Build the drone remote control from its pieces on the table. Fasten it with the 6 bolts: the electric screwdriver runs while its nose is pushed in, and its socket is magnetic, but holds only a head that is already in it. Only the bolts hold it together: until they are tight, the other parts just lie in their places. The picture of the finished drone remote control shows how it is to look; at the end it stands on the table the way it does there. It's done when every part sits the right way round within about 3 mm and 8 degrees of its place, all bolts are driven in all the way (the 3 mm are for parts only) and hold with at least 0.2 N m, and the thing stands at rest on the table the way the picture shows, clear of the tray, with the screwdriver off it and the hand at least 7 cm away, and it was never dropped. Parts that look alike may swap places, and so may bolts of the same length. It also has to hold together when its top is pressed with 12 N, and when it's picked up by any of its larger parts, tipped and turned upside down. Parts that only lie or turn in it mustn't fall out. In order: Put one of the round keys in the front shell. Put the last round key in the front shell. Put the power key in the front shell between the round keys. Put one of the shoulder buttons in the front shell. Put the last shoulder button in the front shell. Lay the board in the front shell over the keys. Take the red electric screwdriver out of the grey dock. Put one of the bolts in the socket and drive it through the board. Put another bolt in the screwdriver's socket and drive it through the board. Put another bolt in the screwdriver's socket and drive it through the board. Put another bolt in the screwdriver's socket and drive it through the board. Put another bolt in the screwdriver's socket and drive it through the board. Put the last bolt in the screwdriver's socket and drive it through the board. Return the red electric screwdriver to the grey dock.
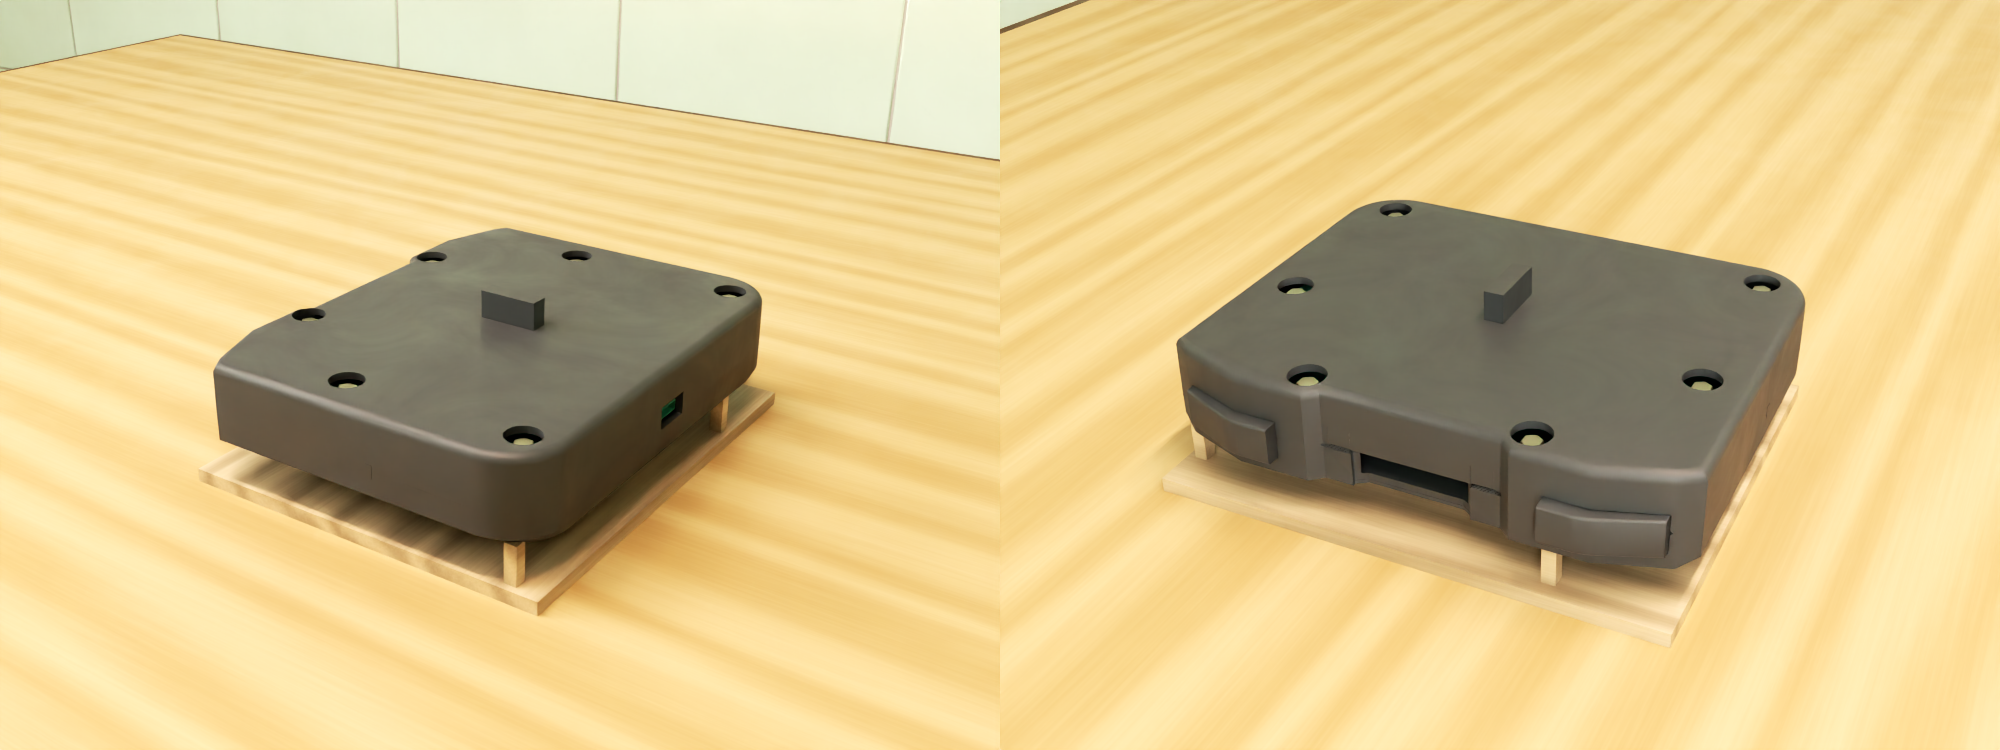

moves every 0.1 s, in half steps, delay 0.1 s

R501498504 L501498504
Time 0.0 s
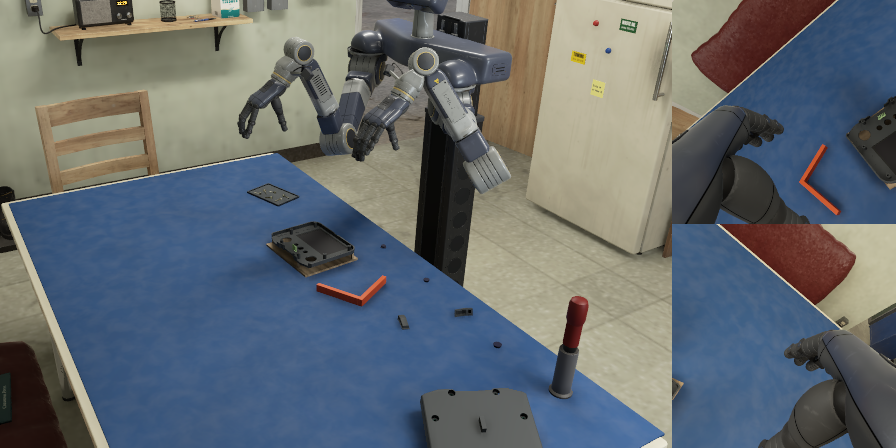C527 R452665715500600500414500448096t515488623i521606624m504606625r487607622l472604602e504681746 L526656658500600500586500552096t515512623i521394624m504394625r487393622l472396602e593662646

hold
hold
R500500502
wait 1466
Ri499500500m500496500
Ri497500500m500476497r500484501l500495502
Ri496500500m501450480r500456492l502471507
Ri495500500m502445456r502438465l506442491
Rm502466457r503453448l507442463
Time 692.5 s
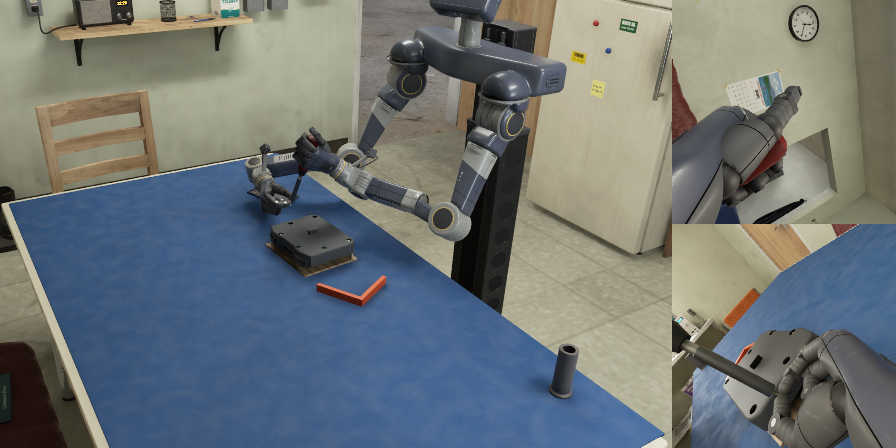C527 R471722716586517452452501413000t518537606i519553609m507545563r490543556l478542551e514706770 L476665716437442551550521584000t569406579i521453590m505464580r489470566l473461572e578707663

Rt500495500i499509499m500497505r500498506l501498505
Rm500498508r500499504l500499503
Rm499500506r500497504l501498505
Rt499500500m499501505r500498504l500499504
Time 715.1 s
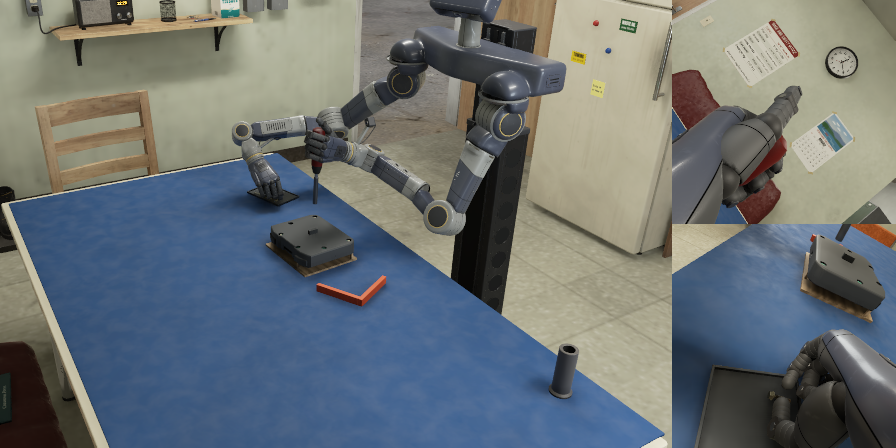C527 R456739762525597504546491412002t518534607i518559608m506544574r490540566l479539560e500689803 L476663710406470516509524597000t569406579i521454590m505465579r489470565l473461572e577710675

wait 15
R504498499500498500500
R504500497500492500500
R502502498502488500500
R502502498502490500500
R504502499500496500500
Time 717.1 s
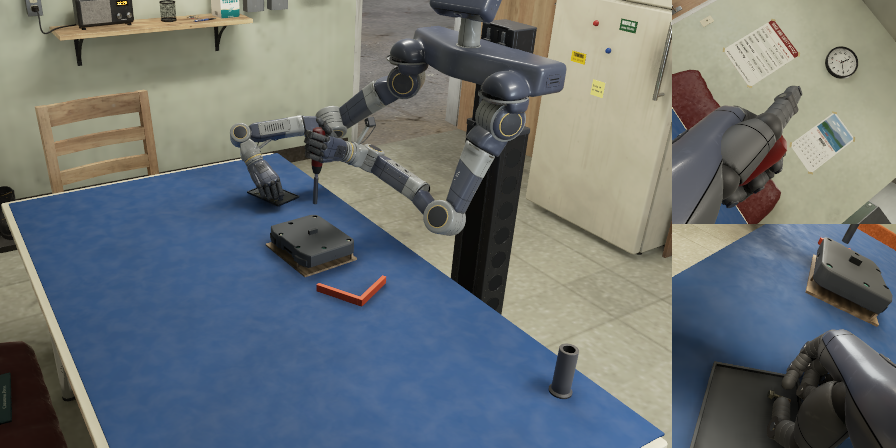C527 R455740762526596506551492414002t518534607i518559608m506544574r490540566l479539560e498688802 L476663710406470516509524597000t569406579i521454590m505465579r489470565l473461572e577710675

R504504501
R504506501
R504504499
R502502498
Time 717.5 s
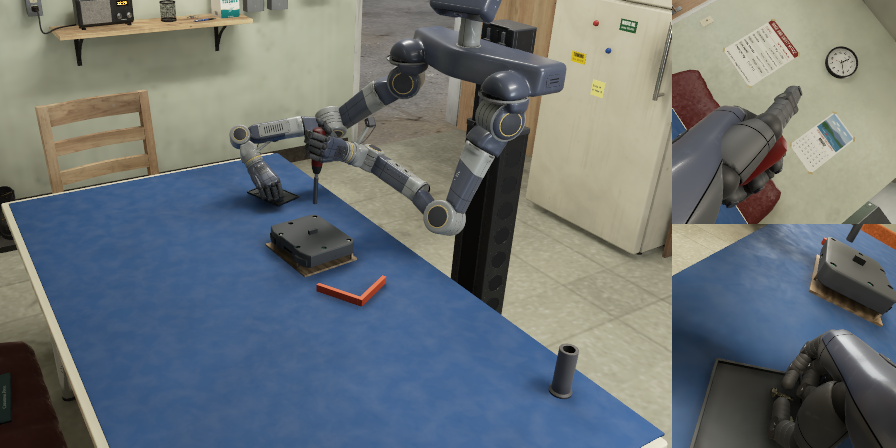C527 R456741762526596506552491415002t518534607i518559608m506544574r490540566l479539560e498688801 L476663710406470516509524597000t569406579i521454590m505465579r489470565l473461572e577710675

R502502500
Rt500505500i501495500
hold
Ri501495500
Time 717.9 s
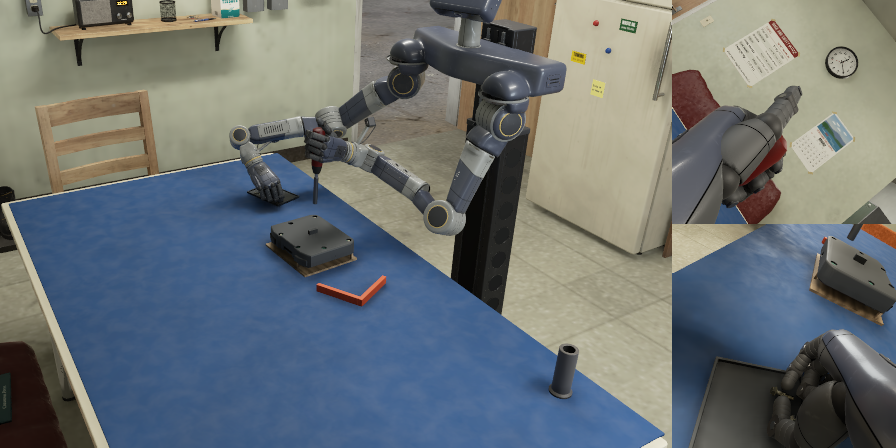C527 R456742762526596506552492415000t518537607i519557608m506544574r490540566l479539560e498688801 L476663710406470516509524597000t569406579i521454590m505465579r489470565l473461572e577710675

Ri500495500
hold
R504500499t500499499i500499499
Rt500502497i501497497m500500498r500500499l500500499
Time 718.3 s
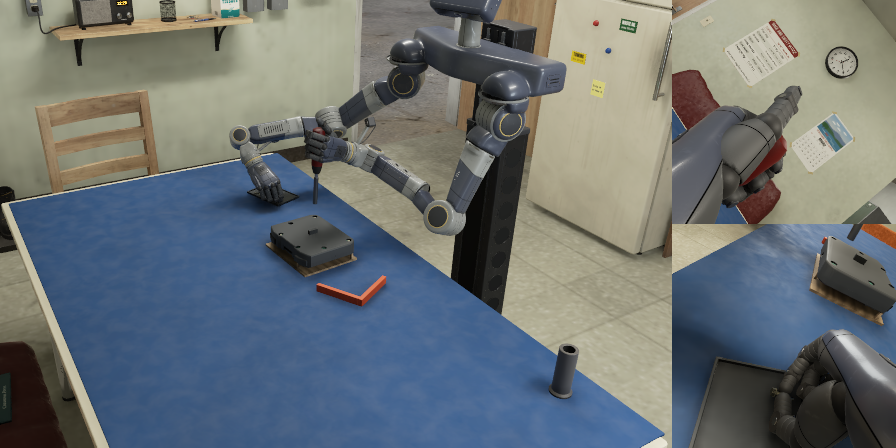C527 R456742762526596506552492415000t518539607i519553609m506544574r490540566l479539560e498688801 L476663710406470516509524597000t569406579i521454590m505465579r489470565l473461572e577710675

Rt500504497i501496497r500500498l500500498
Rm500500497
Rt500504499
hold
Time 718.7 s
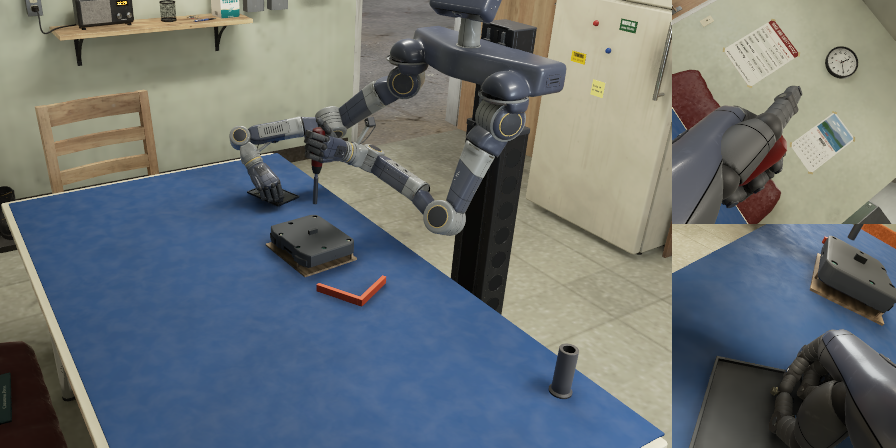C527 R456742762526596506552492415000t518539605i519553607m507544572r490540564l478539558e498688801 L476663710406470516509524597000t569406579i521454590m505465579r489470565l473461572e577710675

Rm500500499r500501499l501501499
Ri501495498
Ri500496498e511532451
hold
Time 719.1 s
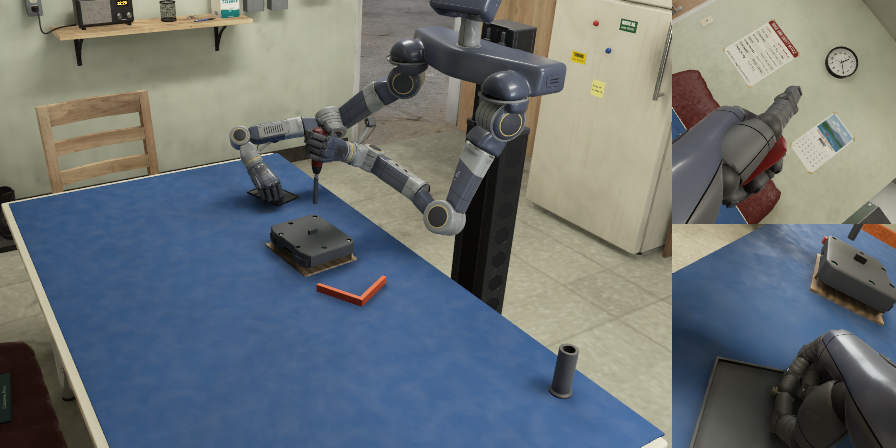C527 R455742762525597506552492415000t518539606i519553608m507544571r490541563l479540557e498688801 L476663710406470516509524597000t569406579i521454590m505465579r489470565l473461572e577710675

R506502499i501496497
Rt501504498i501495497
Rm500500499r500500499l500500499
Rt501503499i501496498
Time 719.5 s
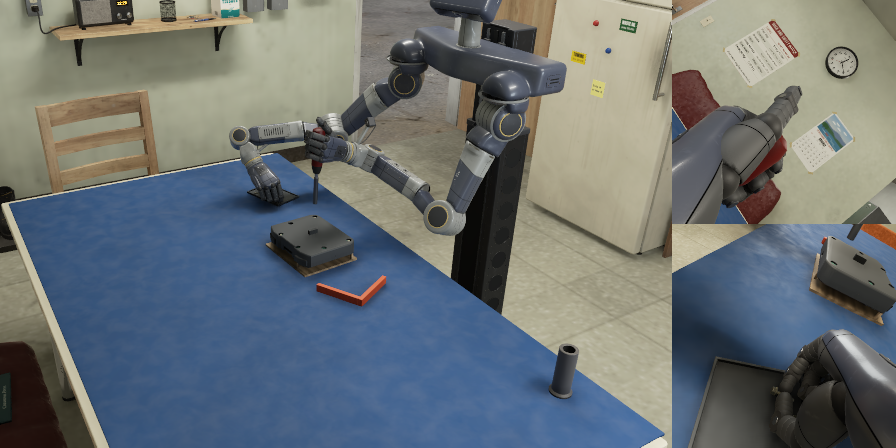C527 R456742761526596506552491415000t518539605i519553608m507544571r490541563l479540557e499692795 L476663710406470516509524597000t569406579i521454590m505465579r489470565l473461572e577710675

hold
Rm500500501
Rt500503499r500500501l500500501
hold
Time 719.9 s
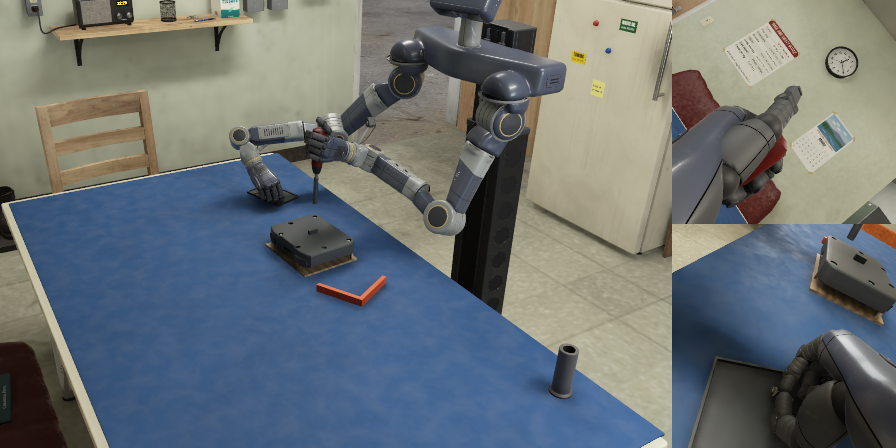C527 R456742761526596506552492415000t518539605i520552608m507544570r490541562l479540556e499692795 L476663710406470516509524597000t569406579i521454590m505465579r489470565l473461572e577710675

hold
hold
Rt500504499i500495497
Rm500500499r500500499l500500499
hold
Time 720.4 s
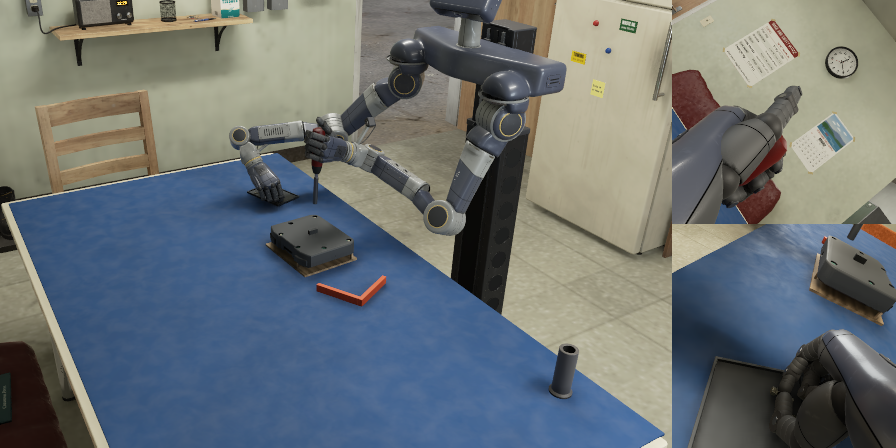C527 R456742761526596506552492415000t518539605i519553608m507544571r490541563l479540557e499692795 L476663710406470516509524597000t569406579i521454590m505465579r489470565l473461572e577710675

Rt501503499i501496497
hold
Rm500500501l500500501
hold
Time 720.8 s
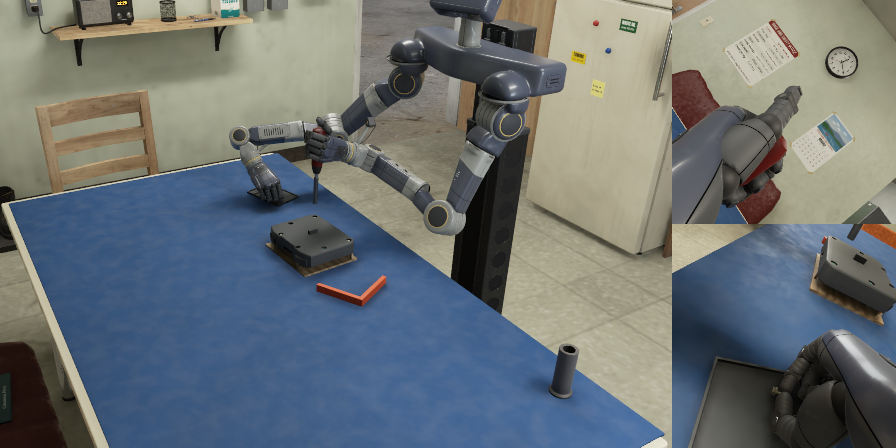C527 R456742761526596506552492415000t518539605i519553608m507544570r491541562l479540557e499692795 L476663710406470516509524597000t569406579i521454590m505465579r489470565l473461572e577710675

Rr499500501
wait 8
R504498499
R504496499i501495497
R504490501
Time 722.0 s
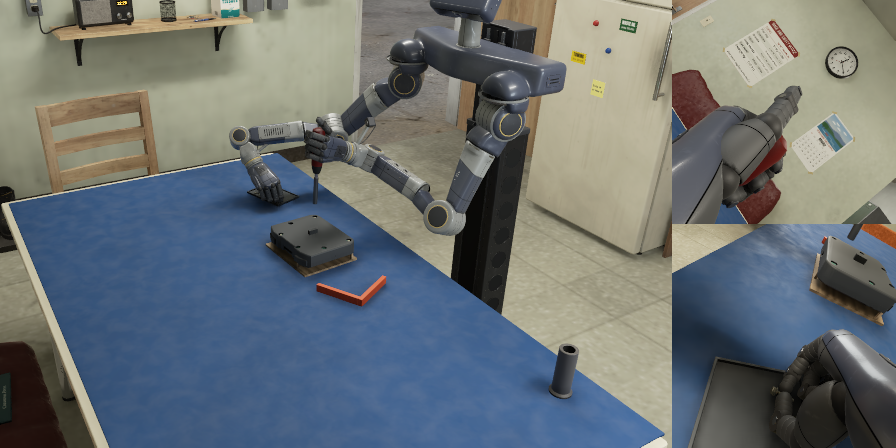C527 R456742761526596506552492415000t518539605i519553608m507544571r490541563l478540557e499692795 L476663710406470516509524597000t569406579i521454590m505465579r489470565l473461572e577710675

R502486502
R502478500
R502468498t500504499i501494497m500500499r500500499l501500499
R505460493502504498500t500505498i501493496 L504496499500502500500
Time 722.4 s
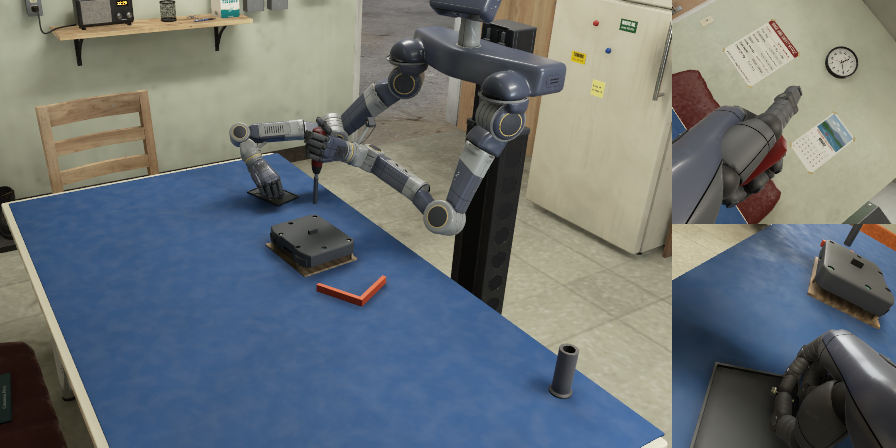C527 R456738762526596506552492415000t518539606i519553608m507544571r490541563l478540557e500692795 L476663710406470516509524597000t569406579i521454590m505465579r489470565l473461572e577710675

R507454484501512494500e495492505 L504496501500506502500
R512456477502516487500t501507497i502492494m500500499l500500499 L505494503502508502500
R516466475503520483500r500500499e496496501 L507492505502510502500e504500489
R517476470502524479500t501508497i502491494 L507492505501512504500
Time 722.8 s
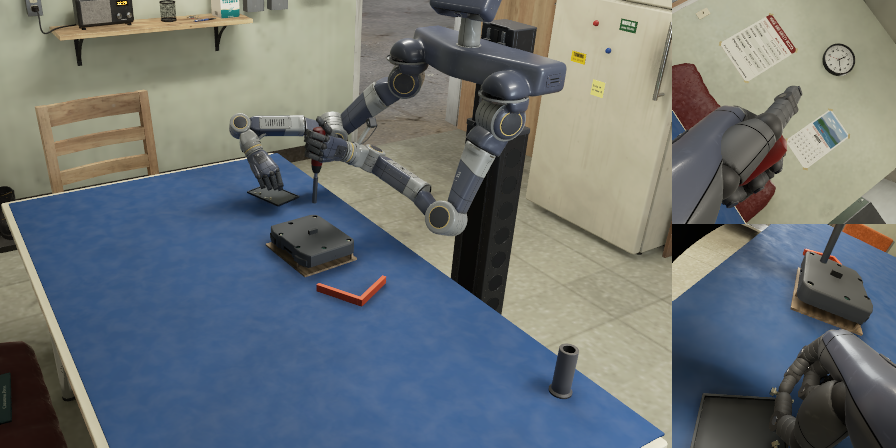C527 R457729758532594505543490410000t518539606i519552608m507544570r490541562l479540556e499691796 L477663711407468520513523596000t569406579i521454590m505465579r489470565l473461572e577710675

R516482466502524479500t501508496i502490493m500500499e500502500 L505490503501514504500
R520486464502522477500t501509496r500501499e501502504 L505490503503514504500
R522488465500522476500t501509495i502489492l501500499e505502505 L505490503503512504500
R522492467500524476500t501510495m500500499 L505492505503512504500
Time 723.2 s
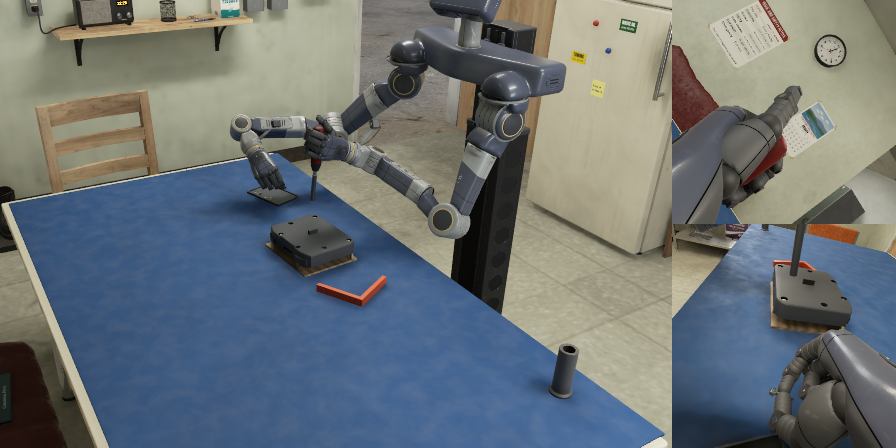C527 R461726750548588499525486404000t518540606i520552609m507544569r490541561l478540556e499692797 L477661712411465529522522595000t569406579i521454590m505465579r489470565l473461572e579711672

R518492468500522476500t501510494i502488491r500500499 L505492505501512504500
R518494468500520476500t501511494l500500499 L505492505501512504500
R516496468499520474500i503487490m500500499 L505492503503514504500
R515498469499518474500t501512493i503486490 L505492503503514504500
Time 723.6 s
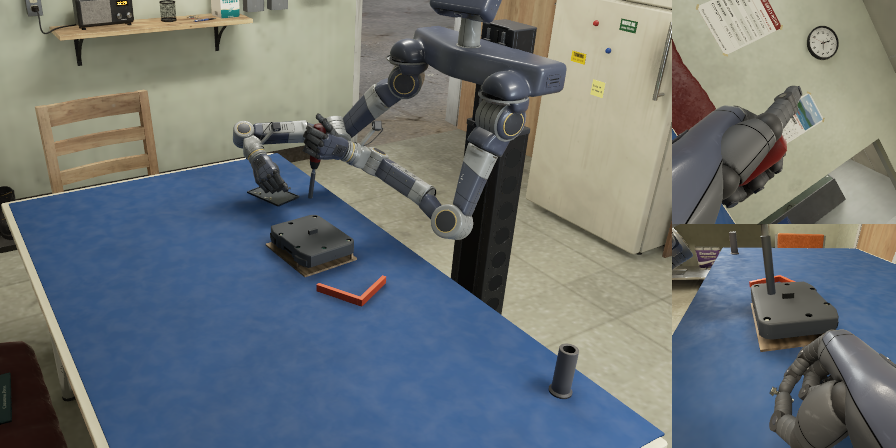C527 R466724743563577490506482402000t518540606i519552608m507544568r490541560l479540554e502695795 L478659714415462536530522593000t569406579i521454590m505465579r489470565l473461572e581711671

R515498469499518474500t502513493r500501499 L505490505501512504500
R515498469501518473500i504485489m500500499e507508493 L507490505501510504500
R515498469501516471500t502514492i504485488l500501499 L507492503501512504500
R515498471499514472500t502514491i504484487r500500499 L505494503501512504500
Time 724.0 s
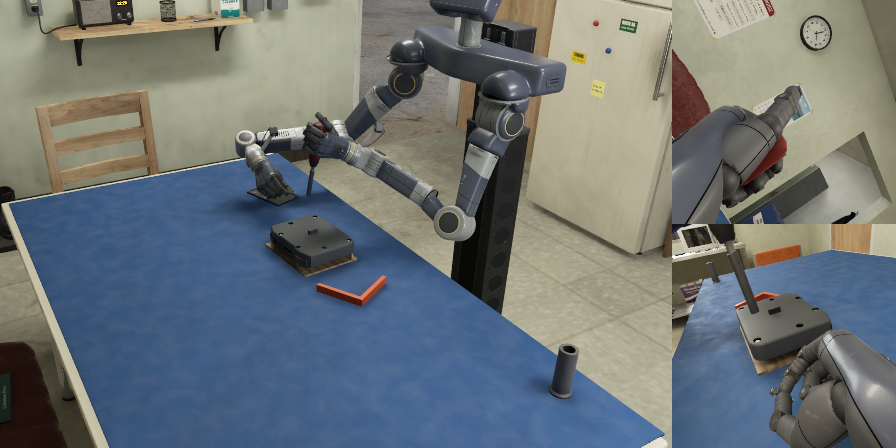C527 R469723736576563480489483402000t518540606i519552609m507544567r490542559l478540554e504697793 L479658715420458543538521590000t569406579i521454590m505465579r489470565l473461572e583711669

R517498470499514472500t502515491m500500499 L505494503503512504500
R517500470501514471500i504483486 L503494504503510504500
R517498472501514471500t502516490l501500499 L503492506501510504500
R518498474500514469500m500501499r500501499 L505492505501512504500e495494485
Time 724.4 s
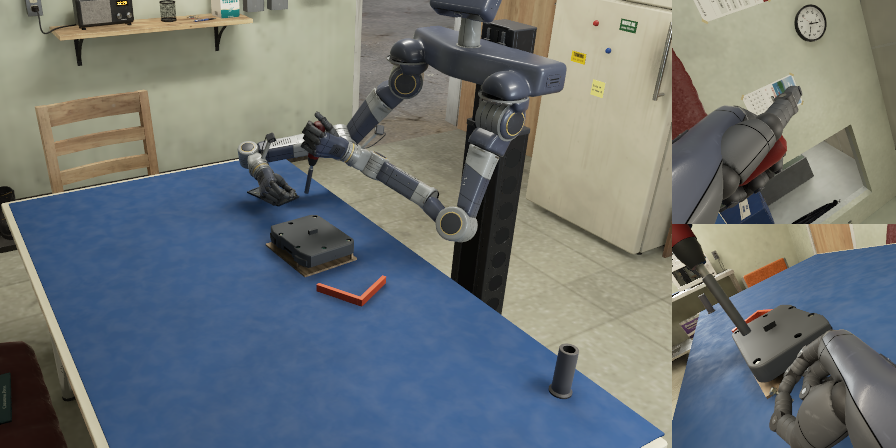C527 R472723729585545472475487404000t518540606i519552609m507544566r490542558l478541553e506700790 L479657717425455549545521587000t569406579i521454590m505465579r489470565l473461572e584711667

R516498475500512469500t502517489i504482485 L505494505501512504500
R516498475500512469500i505482484 L505494505501510504500
R516498475503510471500t503518488i505481483m500500499 L503496504500510502500
R516500475503510471500r500500499l500500499 L503498504502510502500
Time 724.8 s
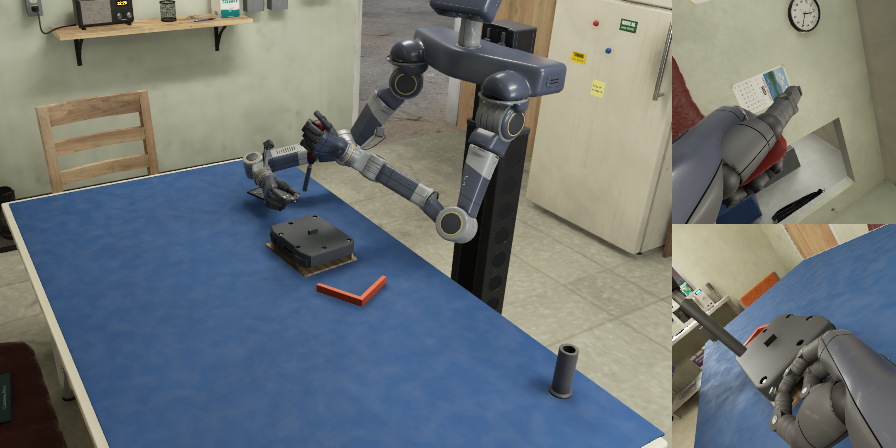C527 R475722723590524463464494407000t518540606i519552609m507545565r490543558l479541552e510704788 L480656718431452555551521583000t569406579i521454590m505465579r489471565l473461572e583710665

R514502477501508473500t503519488i505480483 L505498503503508504500
R513502481502506479500t503520487i505480482 L503506506501508504500
R508500486501504486500m500500499 L499520504
R507498493500502492500t503521486i505479481r499501499l500501499 L497528505
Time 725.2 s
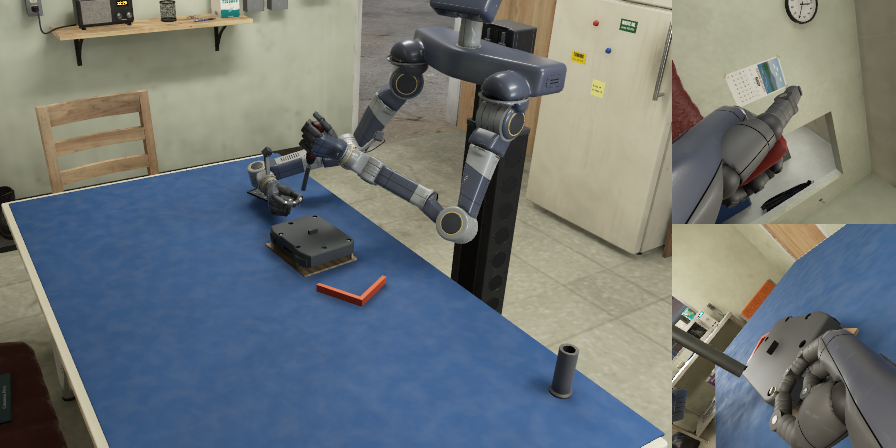C527 R477722718591508459459503409000t518540606i519552609m507545564r490542557l479541552e513706786 L480657719436450558556521580000t569406579i521454590m505465579r489471565l473461572e583709663

L497528507
L497518505
Rt503520486 L498508502
R502498500
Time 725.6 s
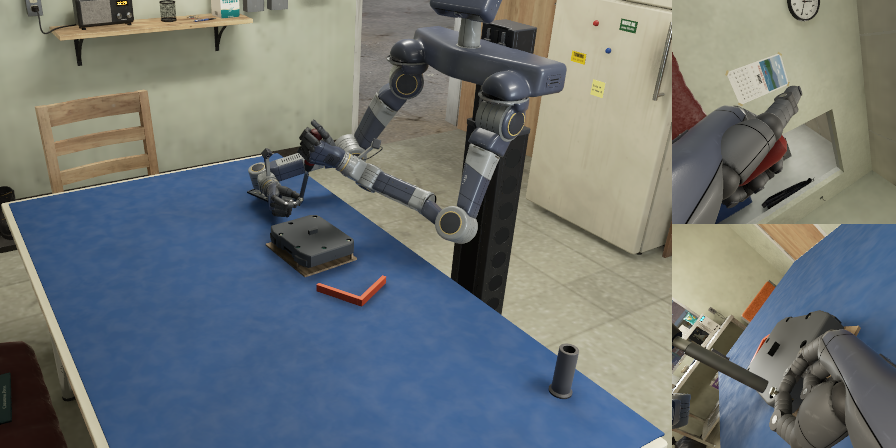C527 R478722718591506459458504409000t518540606i519553609m507545563r490543556l478542551e514707786 L479663720436450558556521580000t569406579i521454590m505465579r489471565l473461572e583709664

hold
L504496499
hold
hold
hold
hold
hold
hold
hold
hold
Ri505479480
hold
hold
hold
hold
hold
hold
hold
hold
Rt503520487
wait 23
L504498499500502500500
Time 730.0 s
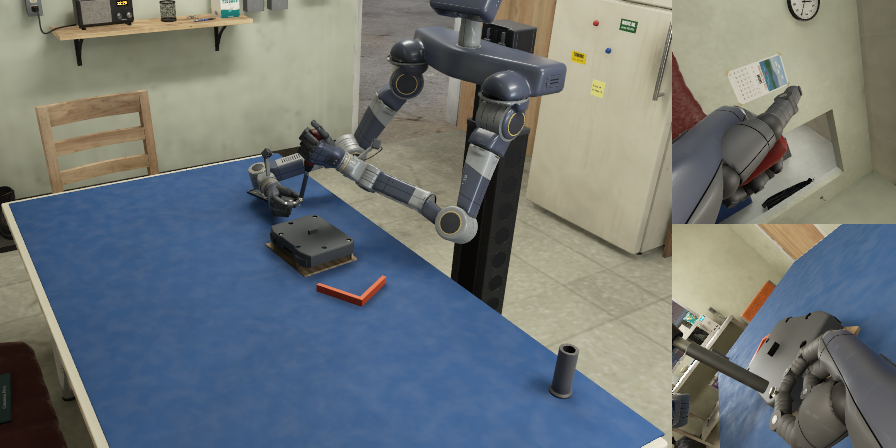C527 R477722718591506459458504409000t518540606i519552609m507545563r490543556l478542551e514707786 L479663720436450558556521580000t569406579i521454590m505465579r489471565l473461572e583709664

L504500499498504500500
L504502499498506500500
L502502502498506500500
Ri506478479 L502500500
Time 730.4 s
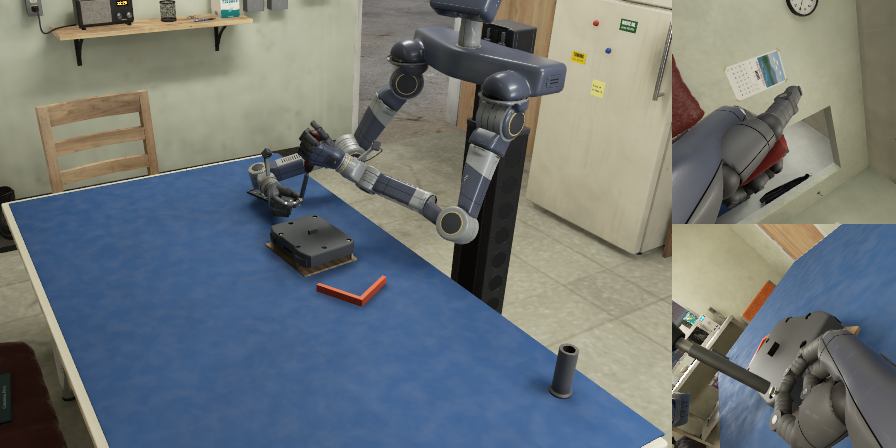C527 R477722718591506459458504409000t518540606i519552609m507545563r490543556l478542551e514707786 L479664720438450561559522578000t569406579i521454590m505465579r489471565l473461572e583709663

L502500500
Le495496495
L504500501
L504502499
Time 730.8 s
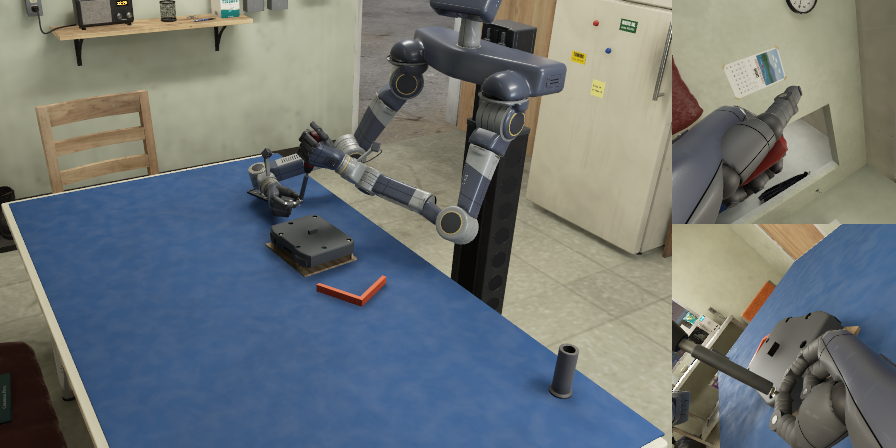C527 R477722718591506459458504409000t518540606i519552609m507545563r490543556l478542551e514707786 L479664720438450561559522578000t569406579i521454590m505465579r489471565l473461572e583708662

hold
L502498500
L500496502
hold
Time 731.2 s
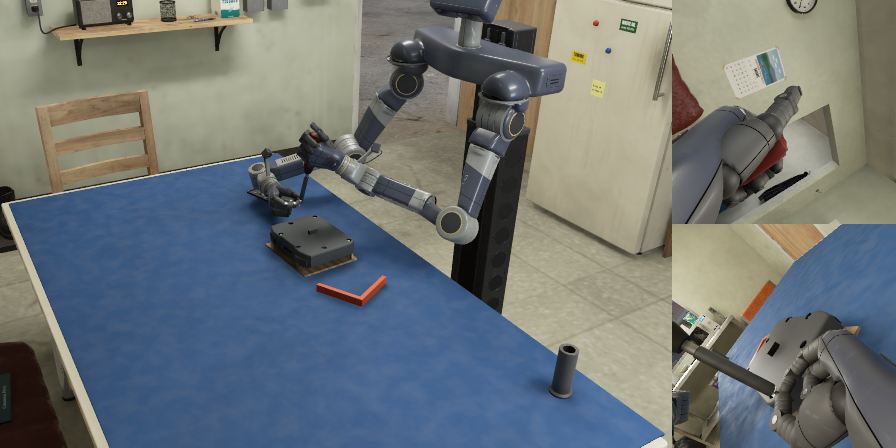C527 R477722718591506459458504409000t518540606i519552609m507545563r490543556l478542551e514707786 L479665720438450561559522578000t569406579i521454590m505465579r489471565l473461572e583708661

L505498503
L507500503l500500497
L506500499
L503498495m500499493
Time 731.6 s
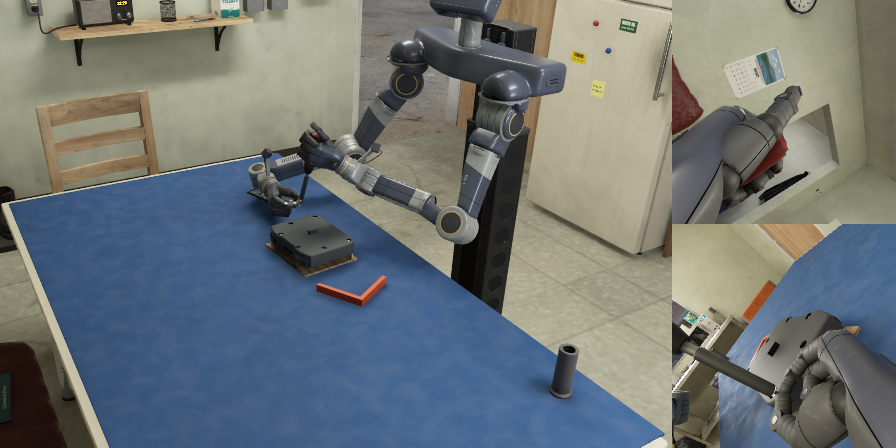C527 R478721718591506459458504409000t518540606i519552609m507545563r490543556l478542551e514707786 L479665721438451561559523578000t569406579i521454589m505465579r489471565l473461572e583709662

L502496498
Rt503520488
L502496502
hold
hold
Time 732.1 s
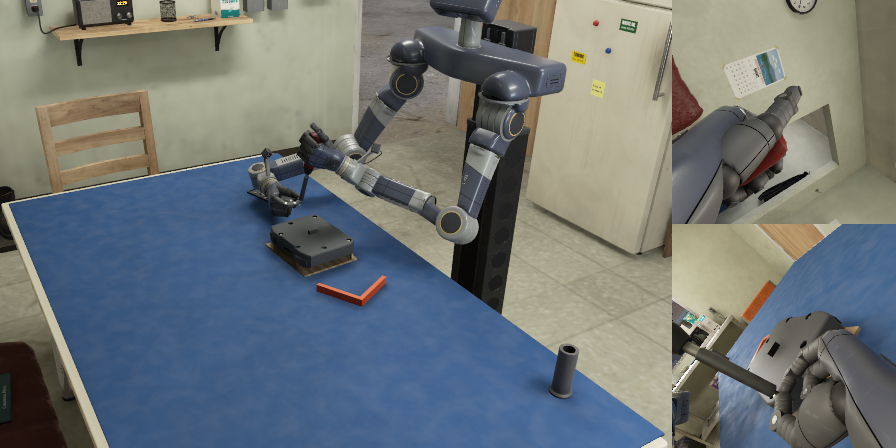C527 R477721718591506459458504409000t518540606i519552609m507545563r490543556l478542551e514707786 L479665721438450561559522578000t569406579i521454589m505465579r489471565l473461572e583708662

hold
hold
hold
hold
hold
hold
hold
hold
hold
hold
hold
Rt503519488
hold
hold
hold
hold
hold
hold
hold
hold
hold
hold
Ri506478478
hold
hold
hold
hold
hold
hold
hold
hold
Rt502519488
hold
hold
hold
hold
hold
hold
hold
hold
hold
hold
hold
hold
hold
hold
Rt502519489
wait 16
Ri506478477
hold
hold
hold
Rt502518489i506478480
Rt501509496i503488491
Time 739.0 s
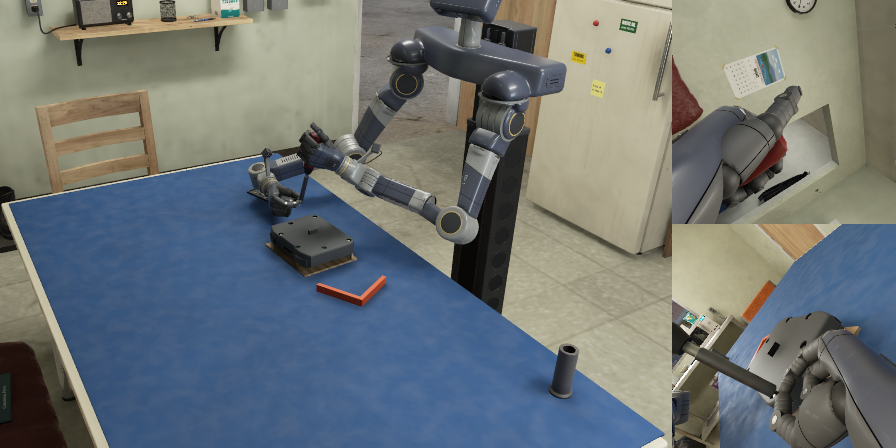C527 R477721718591506459458504409000t518540606i519552609m507545563r490543556l478542551e514707786 L479665721438450561559522578000t569406579i521454589m505465579r489471565l473461572e583708662

Rt500499500i500501500
Rt500498500i500502500
Rt500497500i500503500 L502496500
Rt500496500i500504500
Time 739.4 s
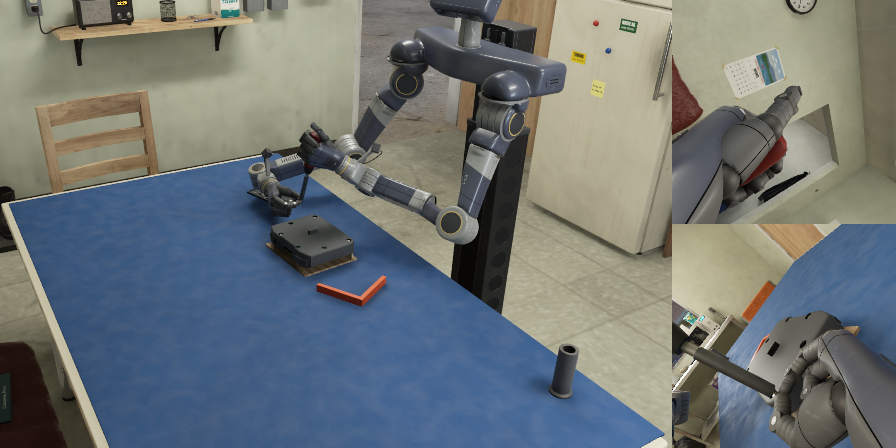C527 R477722718591506459458504409000t518539607i519553609m507545563r490543556l478542551e514707786 L479665721438450561559522578000t569406579i521454589m505465579r489471565l473461572e583708662

Rt500493500i499509500m500499505r500498503l500498504
Rm499500506r500499503l500499503
Ri499505499m499500506r500498506l501498506
Rt499499500m499500506l501500503
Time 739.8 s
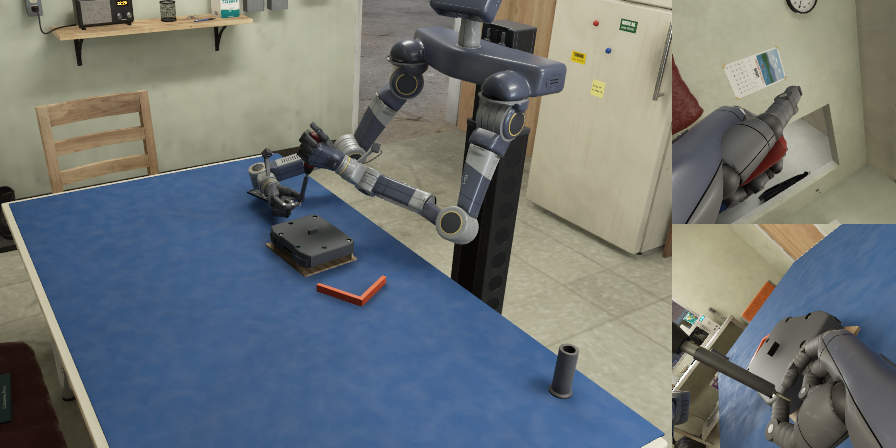C527 R477722718591506459458504409006t518532607i518562609m506544568r490542559l478541554e514707786 L479665721438450561559522578000t569406579i521454589m505465579r489471565l473461572e583708662

Rm500499505l500500503
R496498501500500502500r500500502l500500502 L503492495500498500500
R486496501501498506500r500500502 L504482487500496498500
R483494497502496512500 L502478477497492496500
